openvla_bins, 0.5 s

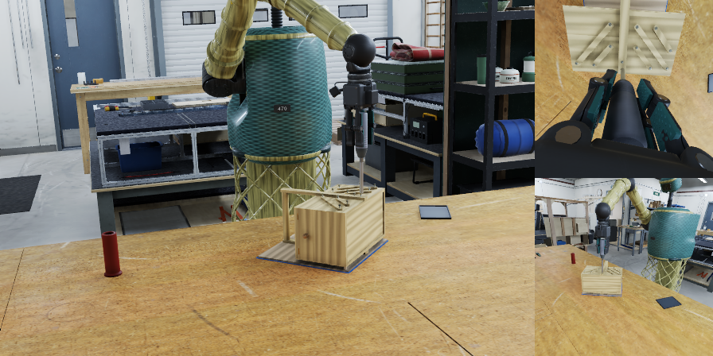R 249 -106 1739, 4 97 22, 70 -19 69, 33. Base. Camera 626, -5 -97 -22

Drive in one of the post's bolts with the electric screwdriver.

127 128 127 128 128 128 52 128 128 128
